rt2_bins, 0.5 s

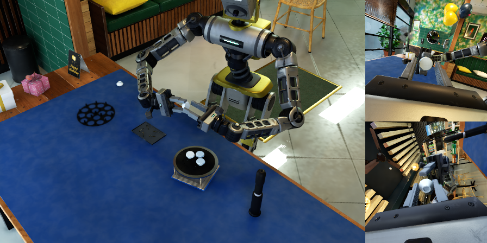R 469 -8 290, -1 97 24, -1 24 -97, 36. L 467 18 293, 1 -98 19, -100 -1 0, 46. Base. Camera 1542 733 1280, -63 -44 -64, -57 82 -1

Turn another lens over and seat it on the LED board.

0 128 128 128 128 128 128 178 127 117 125 128 128 128 148 128 128 128
